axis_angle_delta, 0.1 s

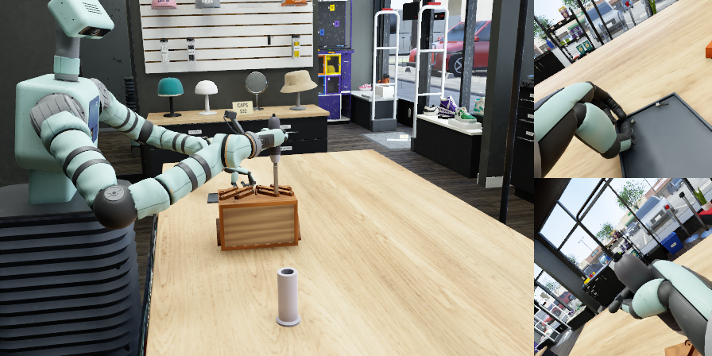R 598 -188 300, 28 96 3, 96 -28 -1, 0, tips 11 47 97, 18 25 96, 5 35 64. L 561 219 8, 13 -34 -93, -99 -2 -13, 0, tips 14 -30 91, 15 -49 92, 5 -36 62. Base. Camera 354 -1507 543, 16 95 -27, 99 -17 -3

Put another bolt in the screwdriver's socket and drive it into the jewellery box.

right position: 0.1 0.0 -0.4; rotation: 0.99 0.07 -0.12 0.6; thumb: 0.7 1.1 -0.6; index: 0.2 -0.7 -0.5; middle: 0.0 0.0 -0.3
left position: 0.1 -0.1 -0.6; rotation: 0.40 0.18 0.90 0.2; thumb: 0.0 -0.1 -0.1; index: 0.0 0.1 0.0; middle: 0.0 0.0 0.0
base: 0.0 0.0 0.0
